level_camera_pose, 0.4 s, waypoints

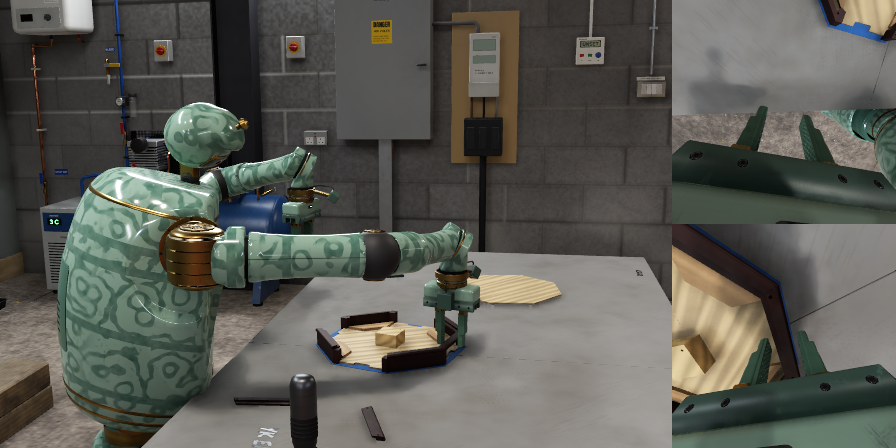R 234 575 1635, -1 100 1, 88 1 -48, 36. L -91 442 1957, 1 100 0, -48 0 -88, 44. Base. Camera 1373, 0 19 98, 100 2 0
R559644659499600501588501452036 L477610739501600500452500412044 B500500500

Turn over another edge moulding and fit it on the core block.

R559630659499600501588501452032
